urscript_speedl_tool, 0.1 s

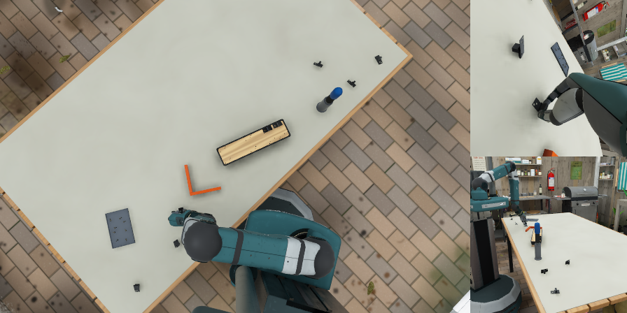R -219 1368 -81, -6 94 32, -98 0 -19, 5, tips 15 32 124, 16 60 126, 7 45 62. Base. Camera 1386, 1 99 11, 100 -1 0

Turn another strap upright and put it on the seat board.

speedl(in_tool([-0.007, 0.000, -0.019, 0.00, 0.00, 0.00]), a=5)
rq_move(255)
set_thumb([0.000, 0.000, 0.000])
set_index([0.000, 0.000, 0.000])
set_middle([0.000, 0.000, 0.000])
set_base([0.000, 0.000, 0.00])
